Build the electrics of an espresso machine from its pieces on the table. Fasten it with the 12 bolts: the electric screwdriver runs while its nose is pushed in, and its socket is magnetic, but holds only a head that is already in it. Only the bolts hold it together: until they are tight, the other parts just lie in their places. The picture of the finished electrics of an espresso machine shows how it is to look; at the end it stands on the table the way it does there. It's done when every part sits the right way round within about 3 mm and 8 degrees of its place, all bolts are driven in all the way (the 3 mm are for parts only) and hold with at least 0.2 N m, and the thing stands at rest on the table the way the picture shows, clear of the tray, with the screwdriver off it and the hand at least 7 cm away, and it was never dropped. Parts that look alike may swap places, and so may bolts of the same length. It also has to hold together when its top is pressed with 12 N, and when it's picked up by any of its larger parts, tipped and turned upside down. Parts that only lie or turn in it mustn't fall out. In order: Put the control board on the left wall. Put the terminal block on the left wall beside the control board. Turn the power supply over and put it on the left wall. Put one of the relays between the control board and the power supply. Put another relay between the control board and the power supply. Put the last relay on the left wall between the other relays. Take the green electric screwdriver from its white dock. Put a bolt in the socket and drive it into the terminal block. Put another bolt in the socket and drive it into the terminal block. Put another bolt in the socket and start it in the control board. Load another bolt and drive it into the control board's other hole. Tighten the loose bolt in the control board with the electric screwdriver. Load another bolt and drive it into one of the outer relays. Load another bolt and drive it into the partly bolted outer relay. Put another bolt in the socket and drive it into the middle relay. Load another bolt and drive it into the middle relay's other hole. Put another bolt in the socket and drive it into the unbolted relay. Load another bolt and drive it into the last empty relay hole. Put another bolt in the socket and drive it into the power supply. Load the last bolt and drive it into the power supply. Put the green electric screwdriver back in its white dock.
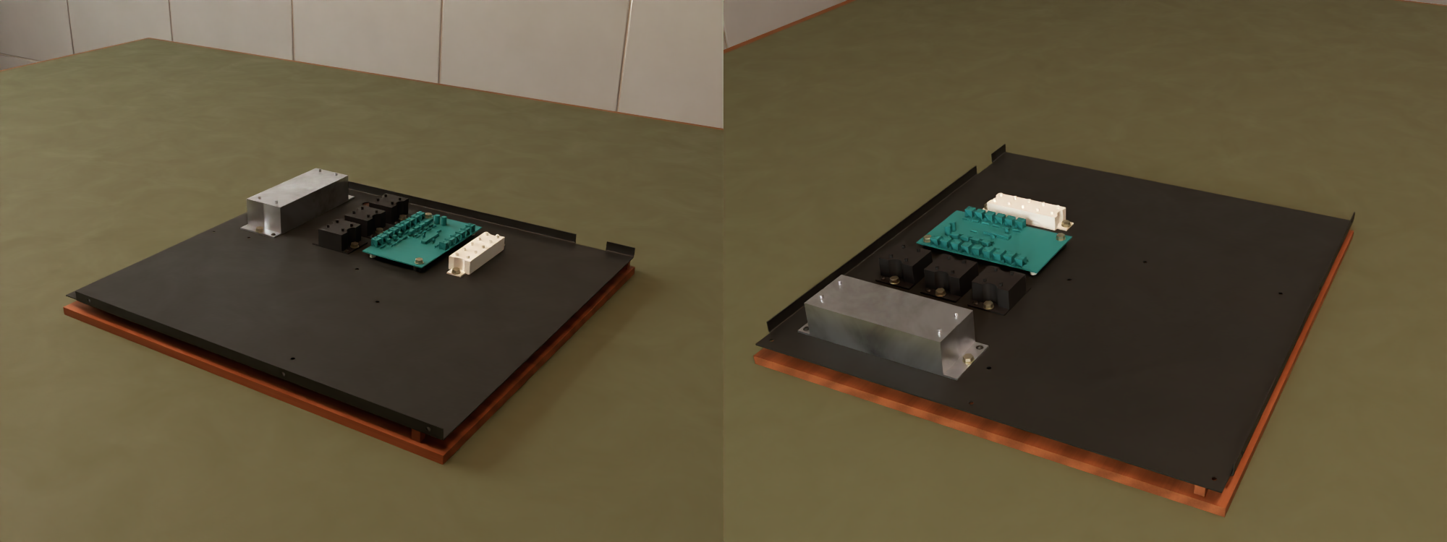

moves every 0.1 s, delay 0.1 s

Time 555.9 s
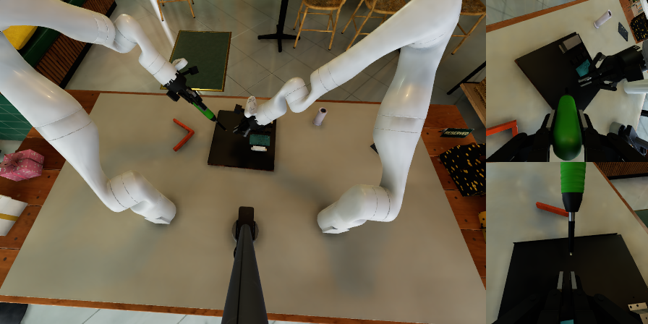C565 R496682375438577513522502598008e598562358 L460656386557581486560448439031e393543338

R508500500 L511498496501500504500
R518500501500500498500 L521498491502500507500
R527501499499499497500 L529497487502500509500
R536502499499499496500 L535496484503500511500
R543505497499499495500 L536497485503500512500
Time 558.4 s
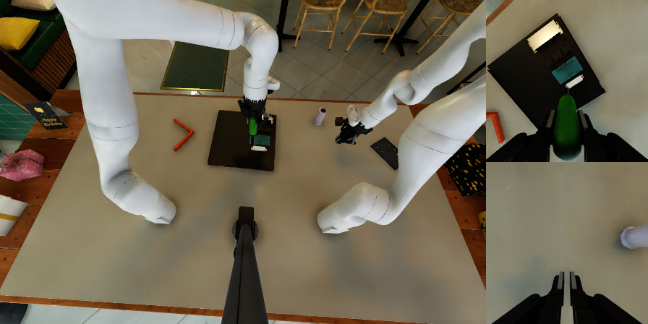C565 R613689366478598503513499599008e610542329 L511654364502600500576498435031e448539333

R552503495499499494500
R552501494499499494500
R551501494499499494500
R551502494498499493500e511507505
R550504494498499494500
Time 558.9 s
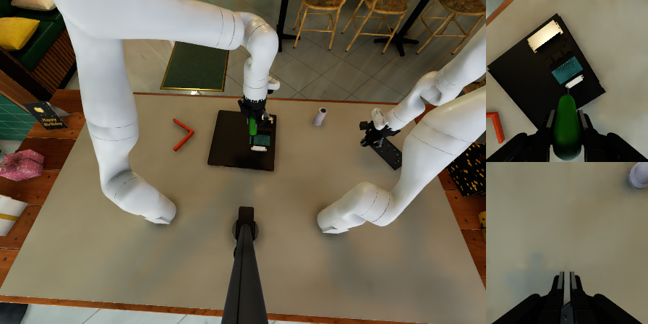C565 R641690362489599501510500599008e619545329 L511654364502600500576498435031e448539333

R548505494499498494500
R542508494499499495500e513510507
R531509496499499496500
R520508498500499497500
R510505500500500498500
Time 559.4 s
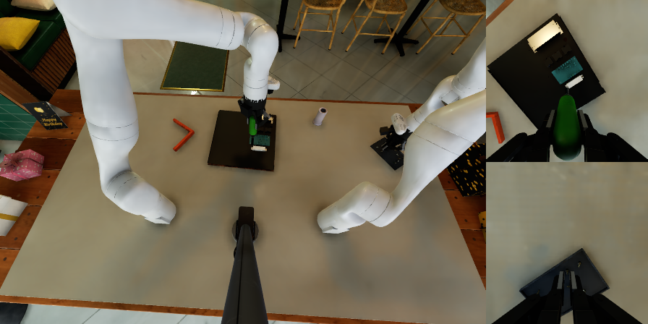C565 R665694359498600498508502600008e627550333 L511654364502600500576498435031e448539333

R503503501
R500501500
hold
hold
hold
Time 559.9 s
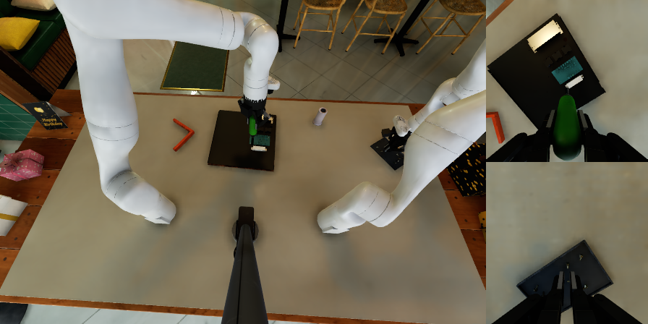C565 R667695358499600498508502600008e628551334 L511654364502600500576498435031e448539333

hold
hold
hold
hold
hold
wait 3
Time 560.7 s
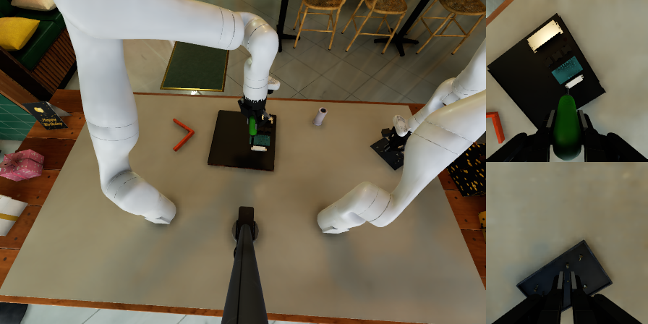C565 R667695359499600498508502600008e628551333 L511654364502600500576498435031e448539333

hold
hold
hold
hold
hold
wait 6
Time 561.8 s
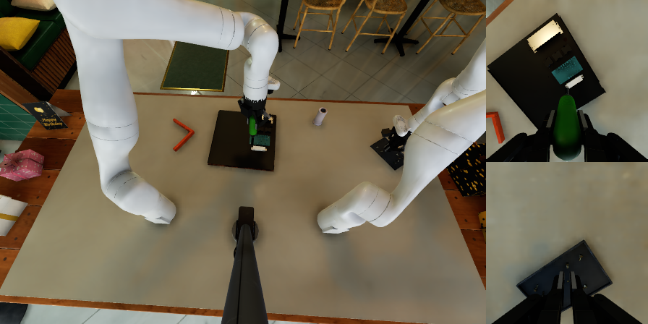C565 R667695359499600498508502600008e628551333 L511654364502600500576498435031e448539333

hold
hold
hold
hold
hold
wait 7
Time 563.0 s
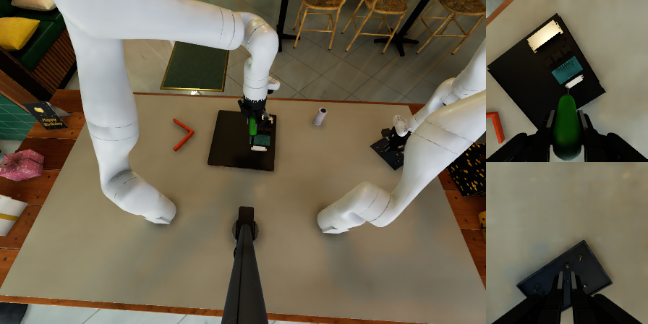C565 R667695359499600498508502600008e628551333 L511654364502600500576498435031e448539333

hold
hold
hold
hold
hold
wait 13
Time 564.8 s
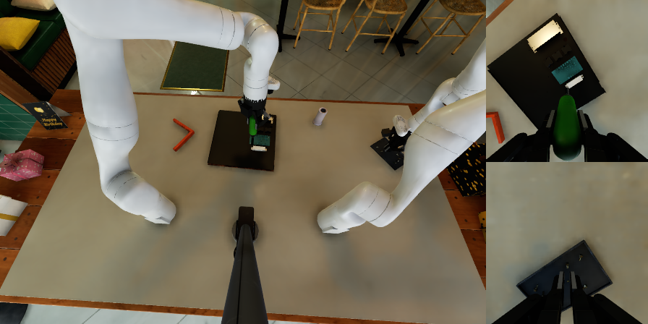C565 R667695359499600498508502600008e628551333 L511654364502600500576498435031e448539333

hold
hold
hold
hold
hold
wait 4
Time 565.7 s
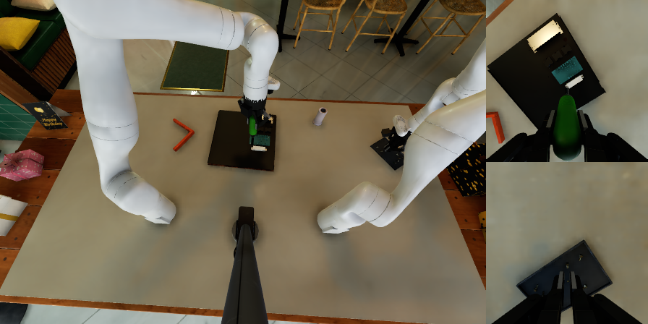C565 R667695359499600498508502600008e628551333 L511654364502600500576498435031e448539333

hold
hold
hold
hold
hold
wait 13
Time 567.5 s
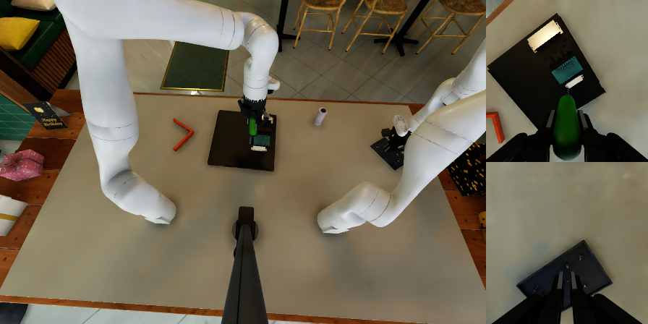C565 R667695359499600498508502600008e628551333 L511654364502600500576498435031e448539333

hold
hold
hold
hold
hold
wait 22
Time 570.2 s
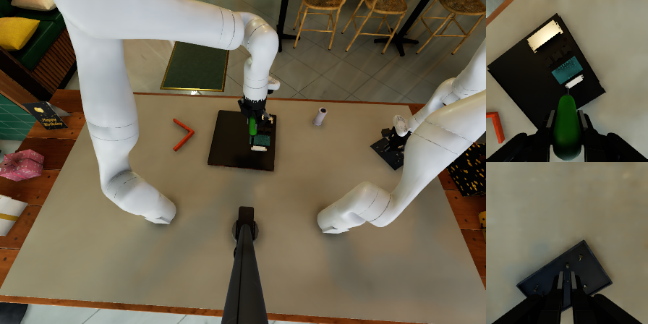C565 R667695359499600498508502600008e628551333 L511654364502600500576498435031e448539333

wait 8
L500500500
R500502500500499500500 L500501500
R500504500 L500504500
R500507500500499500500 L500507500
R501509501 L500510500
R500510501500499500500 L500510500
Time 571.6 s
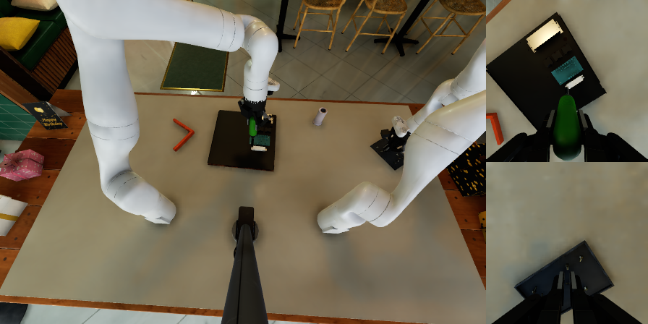C565 R667697359500600498507502600008e629552334 L511656364502600500576498435031e449540333

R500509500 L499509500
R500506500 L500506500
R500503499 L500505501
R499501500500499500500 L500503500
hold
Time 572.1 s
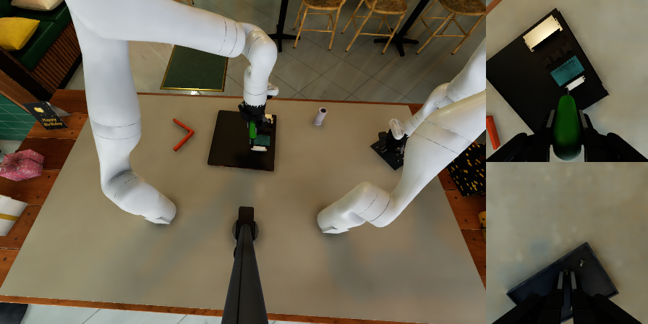C565 R667700359500600498506502600008e631554336 L511660364502600500576499435031e450541335

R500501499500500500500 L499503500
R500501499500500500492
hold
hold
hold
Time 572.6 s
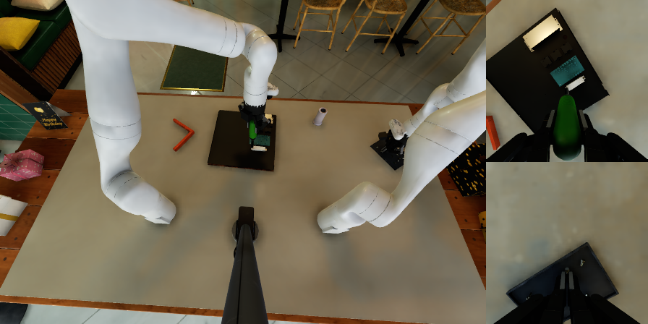C565 R667700359500600498505502600002e631554335 L511660364502600500576498435031e450541335

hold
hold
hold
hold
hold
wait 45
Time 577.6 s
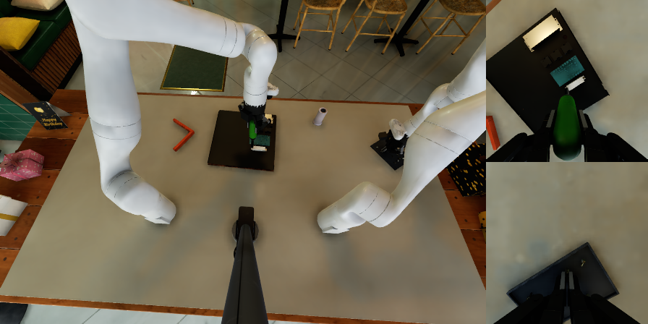C565 R667700359500600498505502600002e631554335 L511660364502600500576498435031e450541335

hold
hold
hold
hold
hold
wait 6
